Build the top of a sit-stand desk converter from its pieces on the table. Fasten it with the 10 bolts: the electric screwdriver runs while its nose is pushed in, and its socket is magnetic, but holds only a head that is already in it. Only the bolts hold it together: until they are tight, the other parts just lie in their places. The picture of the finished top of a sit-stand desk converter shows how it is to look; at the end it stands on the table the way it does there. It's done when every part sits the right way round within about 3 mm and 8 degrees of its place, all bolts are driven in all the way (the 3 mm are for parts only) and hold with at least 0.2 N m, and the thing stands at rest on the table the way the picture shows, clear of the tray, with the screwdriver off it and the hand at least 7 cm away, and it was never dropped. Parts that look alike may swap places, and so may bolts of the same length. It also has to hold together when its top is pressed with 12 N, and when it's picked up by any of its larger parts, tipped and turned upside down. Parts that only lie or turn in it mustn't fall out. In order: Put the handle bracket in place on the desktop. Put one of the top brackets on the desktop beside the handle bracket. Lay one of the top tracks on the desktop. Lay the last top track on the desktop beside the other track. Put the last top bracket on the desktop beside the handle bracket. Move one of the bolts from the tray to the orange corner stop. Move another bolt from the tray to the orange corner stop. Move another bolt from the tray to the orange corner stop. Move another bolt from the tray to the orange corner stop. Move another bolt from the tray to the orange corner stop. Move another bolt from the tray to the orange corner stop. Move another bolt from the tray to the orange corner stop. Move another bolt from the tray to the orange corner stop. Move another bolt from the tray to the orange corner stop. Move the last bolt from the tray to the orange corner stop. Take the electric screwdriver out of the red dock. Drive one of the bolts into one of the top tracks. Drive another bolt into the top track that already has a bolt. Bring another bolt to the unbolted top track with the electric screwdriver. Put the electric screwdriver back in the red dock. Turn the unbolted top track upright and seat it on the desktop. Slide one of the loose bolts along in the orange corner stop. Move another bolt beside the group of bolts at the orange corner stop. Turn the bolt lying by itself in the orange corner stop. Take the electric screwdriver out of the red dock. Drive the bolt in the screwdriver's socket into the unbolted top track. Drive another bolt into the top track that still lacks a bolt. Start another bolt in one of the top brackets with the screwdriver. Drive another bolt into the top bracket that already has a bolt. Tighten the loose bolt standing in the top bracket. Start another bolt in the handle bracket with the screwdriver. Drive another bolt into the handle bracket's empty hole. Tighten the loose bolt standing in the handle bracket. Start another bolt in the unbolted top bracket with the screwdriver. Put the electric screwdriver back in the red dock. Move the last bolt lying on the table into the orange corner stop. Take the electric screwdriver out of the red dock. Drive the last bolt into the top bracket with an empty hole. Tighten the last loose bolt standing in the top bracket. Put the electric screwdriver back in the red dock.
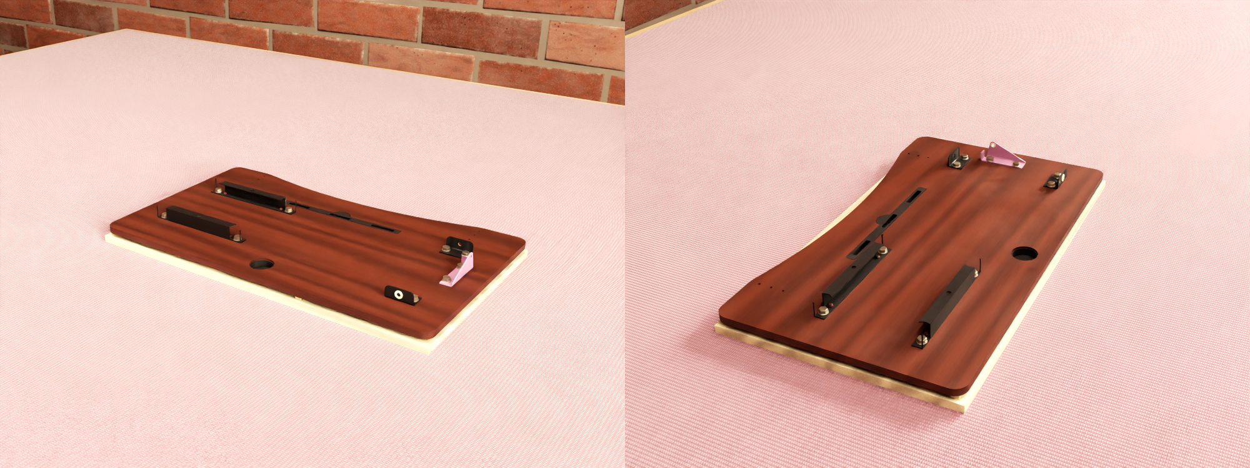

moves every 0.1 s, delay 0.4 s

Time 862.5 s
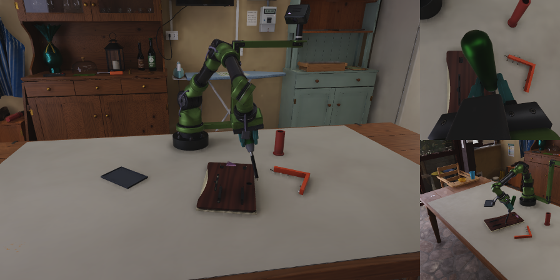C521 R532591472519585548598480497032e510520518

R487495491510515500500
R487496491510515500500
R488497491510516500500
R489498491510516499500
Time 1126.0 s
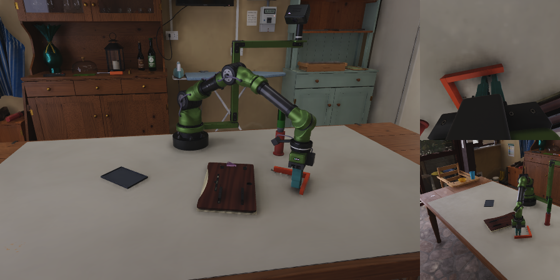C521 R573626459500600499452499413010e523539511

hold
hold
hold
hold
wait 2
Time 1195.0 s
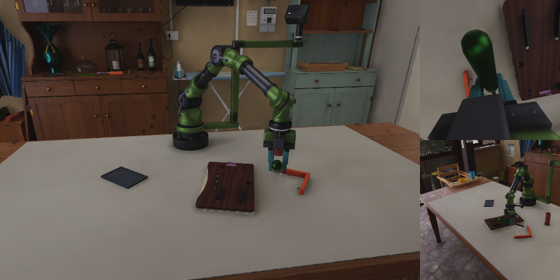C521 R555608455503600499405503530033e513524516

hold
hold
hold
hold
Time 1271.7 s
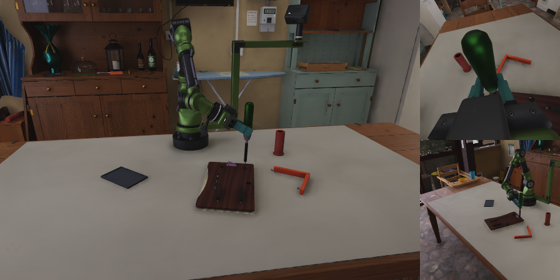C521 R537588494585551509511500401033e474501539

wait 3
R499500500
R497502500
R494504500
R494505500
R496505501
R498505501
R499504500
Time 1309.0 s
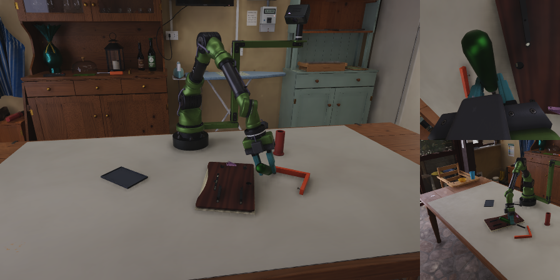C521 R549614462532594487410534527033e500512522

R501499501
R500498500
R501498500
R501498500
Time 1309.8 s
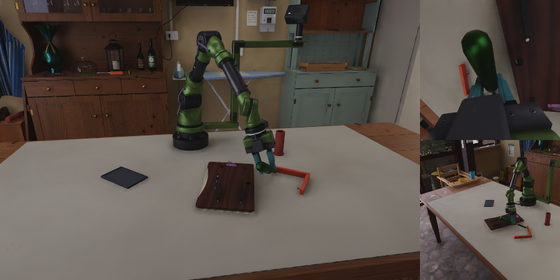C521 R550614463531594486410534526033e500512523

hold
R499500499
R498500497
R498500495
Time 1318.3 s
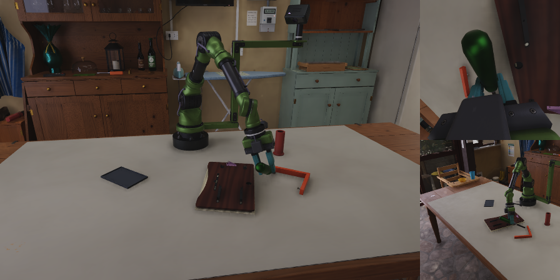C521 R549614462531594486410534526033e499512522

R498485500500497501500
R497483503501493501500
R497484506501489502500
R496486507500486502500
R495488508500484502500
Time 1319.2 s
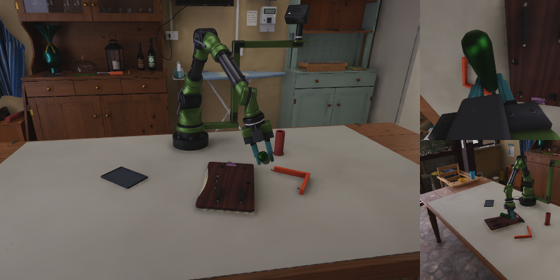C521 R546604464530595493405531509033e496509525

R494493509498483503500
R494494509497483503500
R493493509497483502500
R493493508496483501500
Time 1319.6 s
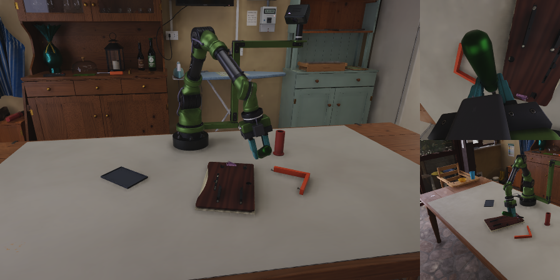C521 R544601468526596500405526483033e494508526

R494493508495483501500
R495492508494484500500
R495492508494484499500
R495492507494484498500
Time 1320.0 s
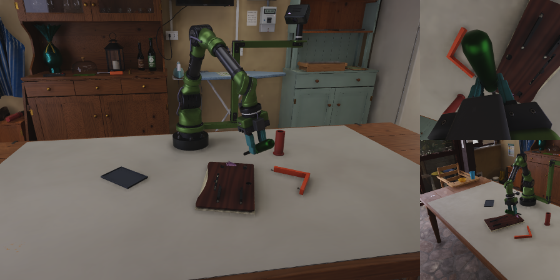C521 R541598472522597503412521458033e492506529

R496492507493484497500
R497492507492485496500
R497492507492486495500
R497491507493486494500
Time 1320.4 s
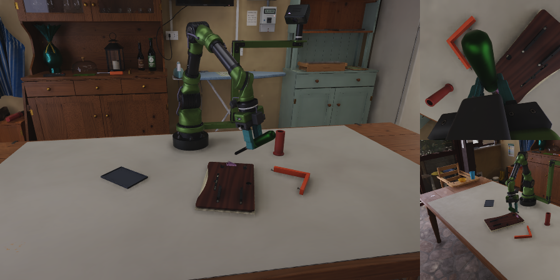C521 R539595476522598499426516435033e490504534

R497491506493486493500
R498491506493486491500
R498491507493487490500
R498492507493487490500
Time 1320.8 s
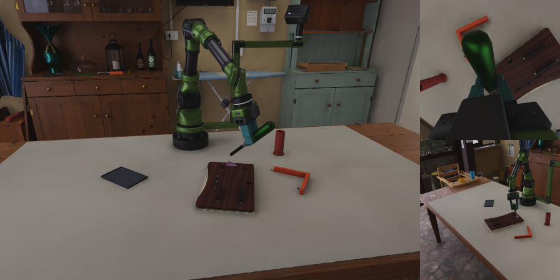C521 R537592479529596494444512418033e486501540

R498493506494487489500
R499493506495488488500
R499494506495488488500
R499495506495488488500
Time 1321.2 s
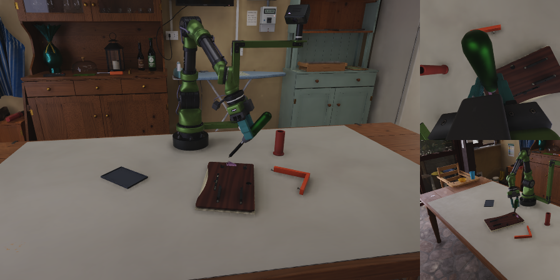C521 R536588482543590491463508407033e482499547

R499495506496489487500
R499497507497490486500
R499499507497490486500
R500500506498490486500
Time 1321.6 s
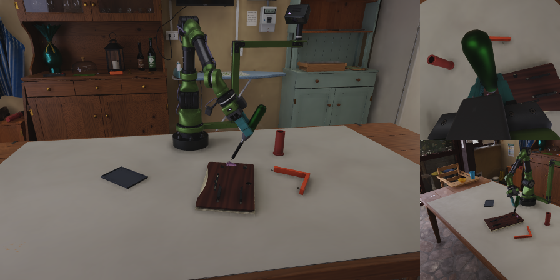C521 R536586484559580493482505402033e480498550

R500501506499490486500
R499503505499492488500
R499504504499494491500
R500506503500496494500
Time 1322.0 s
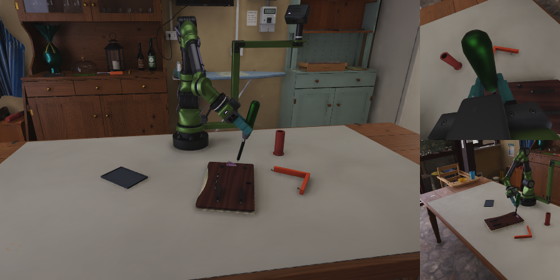C521 R536585488575566500498502400033e478498547

R500506502500497496500
hold
hold
hold
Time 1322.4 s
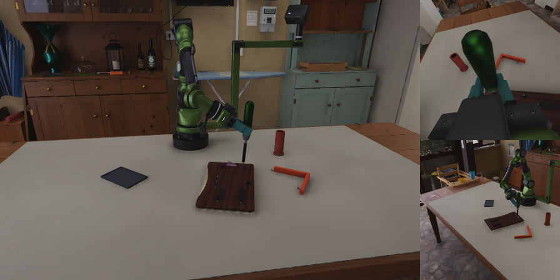C521 R535587490584553508509500400033e475501539

R500500500500500499500
hold
hold
hold
hold
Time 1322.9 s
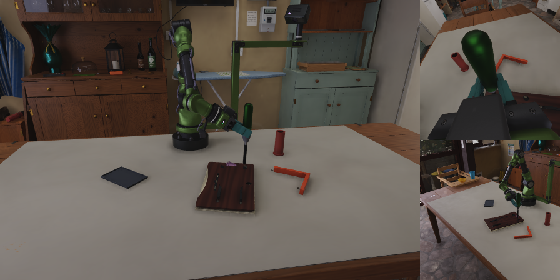C521 R536588490586551510511500401033e474502536

hold
hold
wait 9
R500501500
R500504500
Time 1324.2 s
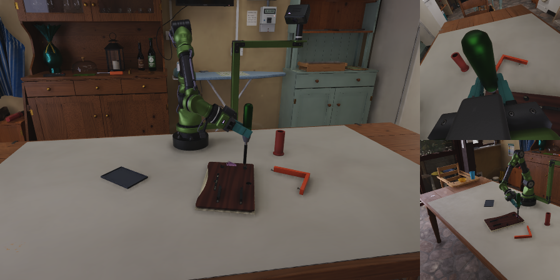C521 R536588490586550510511499401033e474502535

R500506500
R501506500
R501504500
hold
hold
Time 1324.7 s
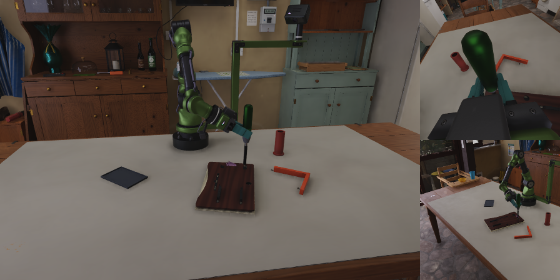C521 R536590490586550510511499401033e474502535

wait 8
R500500500
R500502500
R500503500
R500502500
hold
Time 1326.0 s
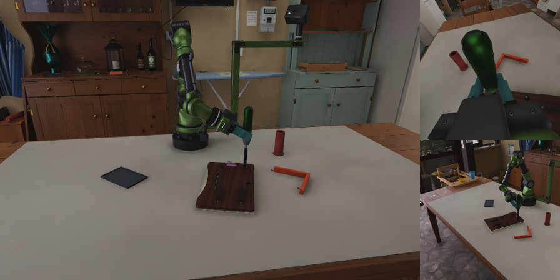C521 R536591490586550510511499401033e474503533

hold
hold
hold
hold
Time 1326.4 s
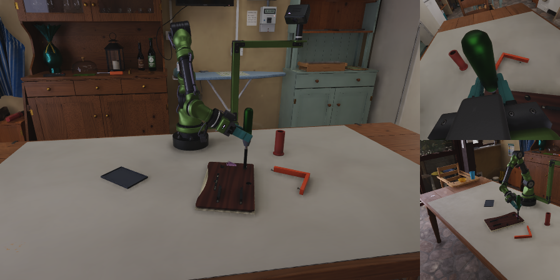C521 R536592490586550510511500401033e474503532

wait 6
R499501500
R500504500
R500505500
R500506501
R500507501
hold
hold
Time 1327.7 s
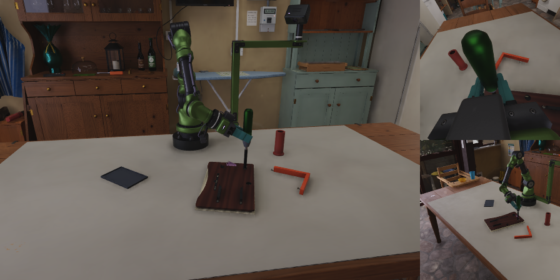C521 R536593490586550510511500401033e473504531

R500504501
hold
hold
hold
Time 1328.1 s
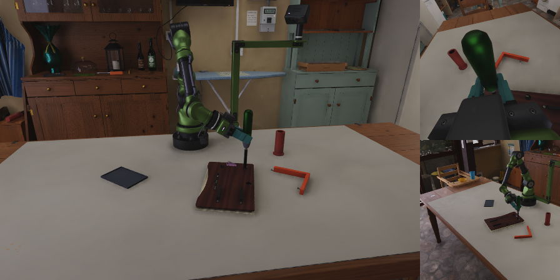C521 R536594490586550509511500401033e473504531

hold
hold
hold
hold
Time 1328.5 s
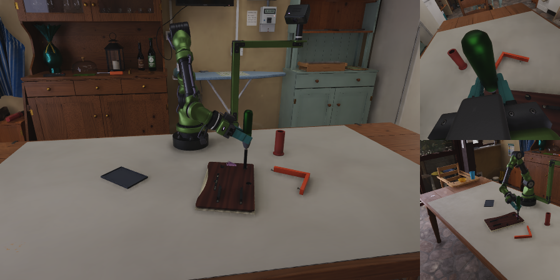C521 R536594490586550509511499401033e473504530

hold
hold
Re494502497
R500504501
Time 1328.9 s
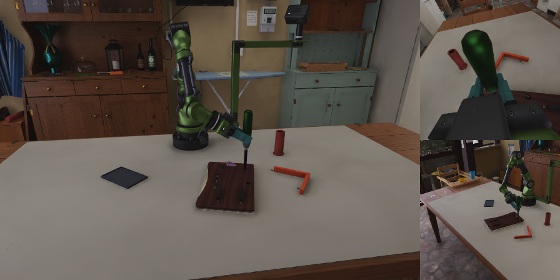C521 R536594490586550509511499401033e473504530

R500505501
R500506501
hold
R500505501
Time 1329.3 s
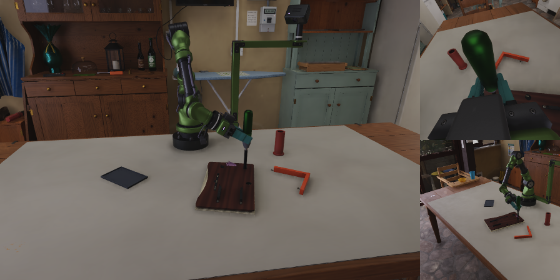C521 R536594490586550510511499401033e472504530

hold
hold
hold
hold
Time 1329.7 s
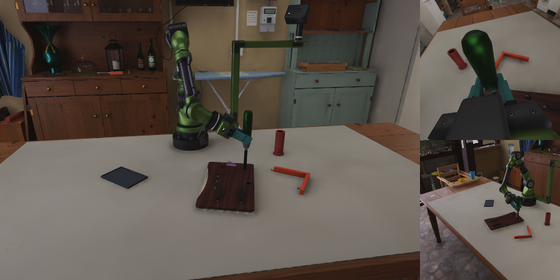C521 R536595490586550510511499401033e472505530

hold
hold
hold
hold
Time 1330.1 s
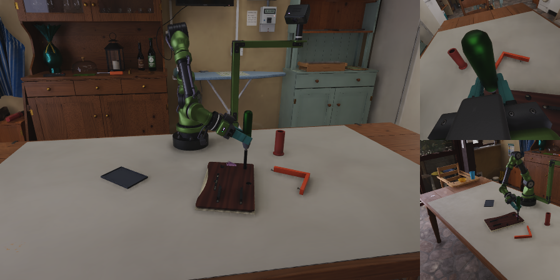C521 R536595490586550510512500401033e471505529

hold
hold
hold
hold
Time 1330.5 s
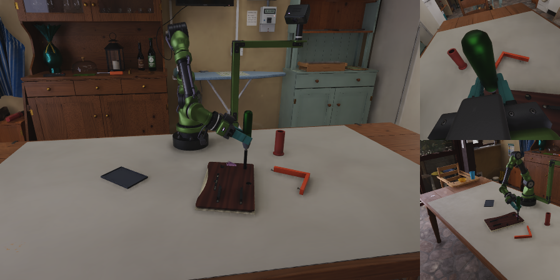C521 R536595490586550510511500401033e471505530

hold
hold
hold
hold
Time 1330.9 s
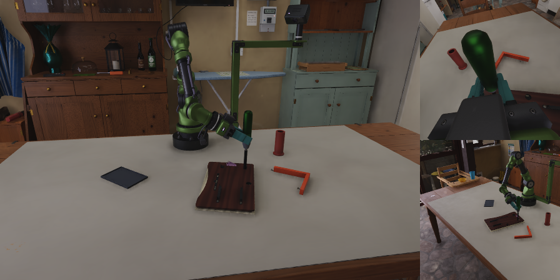C521 R536595490586550510511500401033e471505530

R500504501
R500501500
R500497498502500500500
R499498495505500499500
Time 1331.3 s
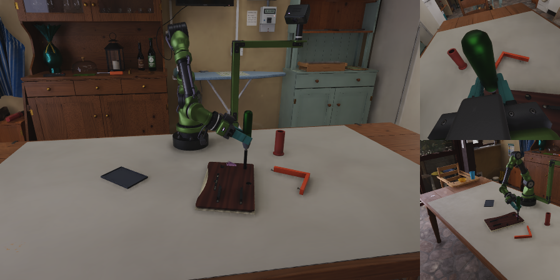C521 R536595490586550510511500401033e471505530

R498500492508500498500
R496501488511500496500
R495502485514500495500
R495503483516501495500
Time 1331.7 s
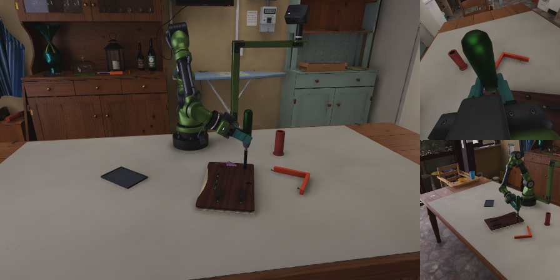C521 R536594489586549511511502401033e472505530

R495504483516501495500
R495505486514500495500
R496504488511500496500
R498503491508501498500
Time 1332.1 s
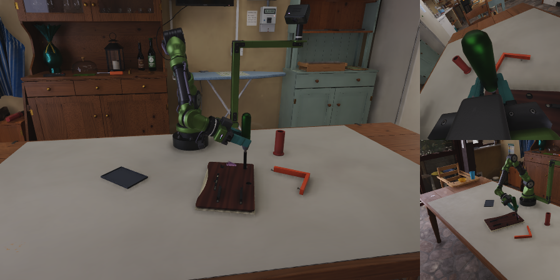C521 R534594484589541520513519403033e469510521

R498501493505501499500
R498496495502500499500
R498493495
R500494497
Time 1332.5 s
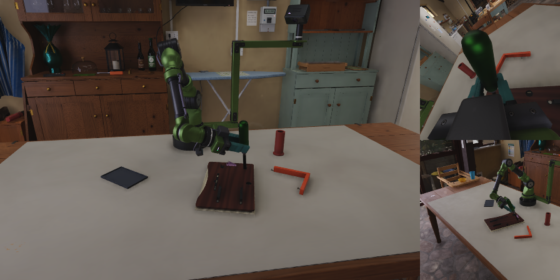C521 R532596478592530527514538409033e465519511

hold
hold
hold
Re486504500
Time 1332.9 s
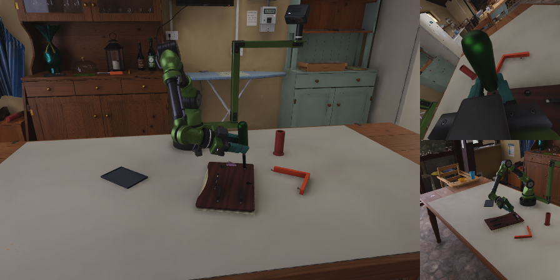C521 R531594475592529527514540410033e464520510

hold
hold
hold
hold
hold
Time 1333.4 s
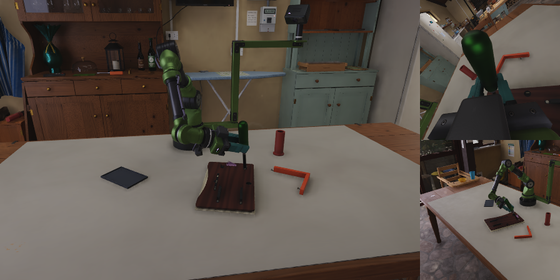C521 R531594475592529528514540410033e462521510

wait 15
R500496501499500500500
R501491503497500500500
R502488508494500501500
R503488513492499503500
R504489517489499504500
